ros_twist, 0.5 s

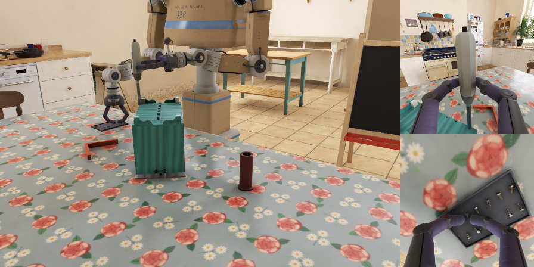R 351 -281 7, 0 0 -100, 76 -65 0, 8, tips 0 -13 130, 0 12 130. L 490 79 329, 92 -38 -7, -38 -92 0, 23, tips 0 20 145, 0 -19 146. Base. Camera 1268 1015 494, -72 -61 -33, -64 77 -1

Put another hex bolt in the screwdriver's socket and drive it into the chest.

right_twist: {linear: {x: 0.000, y: 0.000, z: 0.000}, angular: {x: 0.00, y: 0.00, z: 0.00}}
right_gripper: {position: 0.008}
right_thumb: {thumb_x: 0.000, thumb_y: 0.000, thumb_z: 0.000}
right_index: {index_x: 0.000, index_y: 0.000, index_z: 0.000}
left_twist: {linear: {x: 0.000, y: 0.000, z: -0.003}, angular: {x: 0.00, y: 0.00, z: 0.00}}
left_gripper: {position: 0.008}
left_thumb: {thumb_x: 0.000, thumb_y: 0.000, thumb_z: 0.000}
left_index: {index_x: 0.000, index_y: 0.000, index_z: 0.000}
cmd_vel: {linear: {x: 0.000, y: 0.000}, angular: {z: 0.000}}
